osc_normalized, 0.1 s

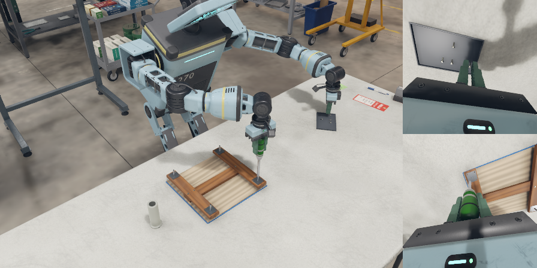R 630 -78 186, 1 0 -100, -12 -99 0, 31. L 513 547 35, 0 0 -100, -61 80 0, 8. Base. Camera 1406 -919 1122, -65 47 -60, 61 79 -4

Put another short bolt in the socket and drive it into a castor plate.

[0.002, 0.006, -0.006, 0.000, 0.000, 0.000, 1.00, 0.000, 0.000, 0.000, 0.000, 0.000, 0.000, 0.83, 0.000, 0.000, 0.000]
